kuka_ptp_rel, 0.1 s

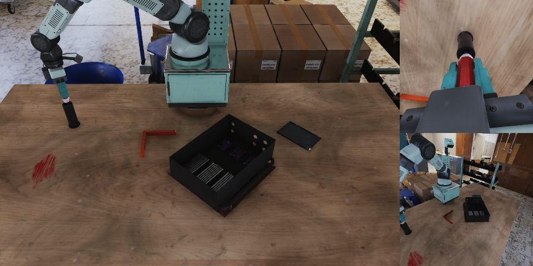R joints 52 47 -30 99 33 42 -37, 139 -517 167, -1 -1 -100, -88 -47 1, 27. Camera 1176 1 897, -74 1 -67, 1 100 0

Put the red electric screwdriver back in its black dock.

GRIP(0.1)
